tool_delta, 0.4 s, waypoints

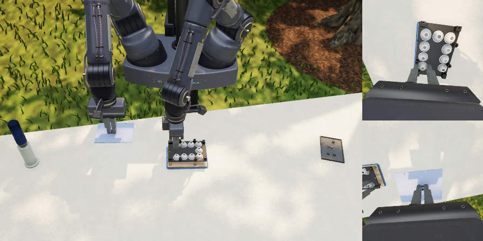R -227 791 776, 0 100 0, -100 0 -1, 7. L -15 869 790, 0 100 0, 6 0 -100, 21. Base. Camera 920, 0 69 72, 100 0 0

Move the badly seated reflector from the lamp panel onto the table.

R500500500500500500493 L501507497500500500496 B500500500
